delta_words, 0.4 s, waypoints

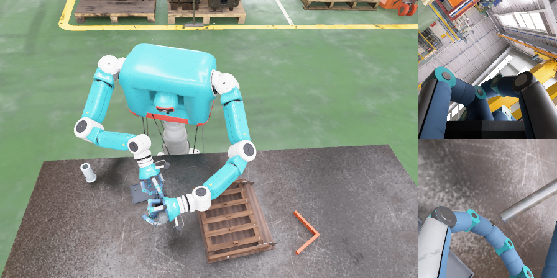R -171 993 554, 30 74 -60, -86 -7 -51, 0, tips 0 -4 112, 94 0 111, 0 5 112, -93 0 111. L -186 898 409, -94 0 -35, 34 19 -92, 0, tips 0 -1 114, 6 0 77, 0 -10 76, -8 0 77. Base. Camera 1105, 3 76 65, 100 -4 0

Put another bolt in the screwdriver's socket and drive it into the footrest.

R right 1 up 1 near 1 tipaway 0t500503497i500500500m500495497r501500501 L up 1 tipaway 0 open 1t502500500i515498440m503488440r486497441 B500500500
